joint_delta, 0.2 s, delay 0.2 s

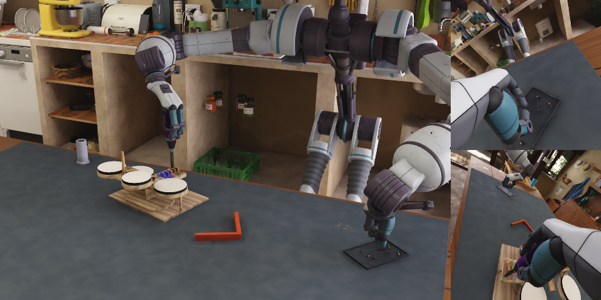R joints 57 80 -27 112 102 -60 -35, 618 -407 962, 5 1 -100, 56 83 3, 24, tips 22 36 153, 34 79 154, 9 81 154. L joints 108 39 -98 65 116 -100 -130, 731 305 789, -4 2 -100, 91 41 -3, 0, tips 24 -45 133, 27 -72 136, 9 -54 93. Torso joints 417. Base. Camera 2017 472 1547, -84 -41 -37, -44 90 0

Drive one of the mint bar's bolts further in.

R540439503441556368323485t501522493i499493498m499487495 Li500500500m500499499 B500500500
